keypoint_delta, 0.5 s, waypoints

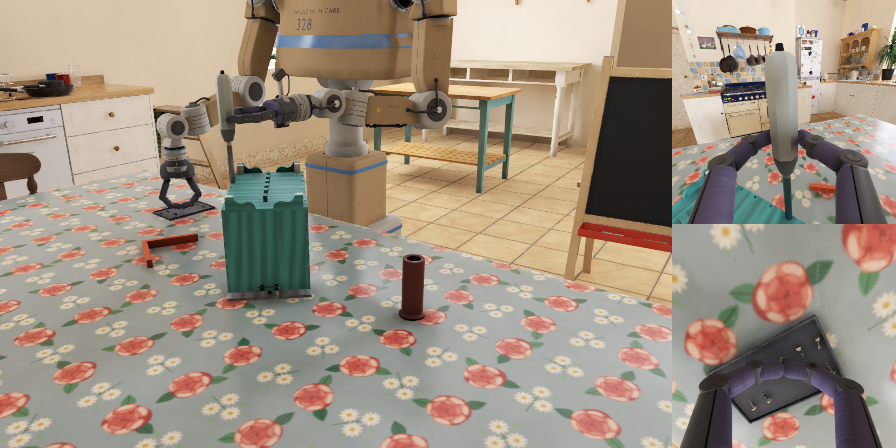R -445 480 1500, 0 100 0, -97 0 -25, 0, tips 0 -8 129, 0 6 129. L -222 172 1151, -85 4 -53, -53 0 85, 23, tips 0 21 145, 0 -19 146. Base. Camera 494, 0 33 94, 100 1 0

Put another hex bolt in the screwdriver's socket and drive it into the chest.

R512410502493500475493498476t500503499i500492495 L494466508516505471504505499t500473488i500538479
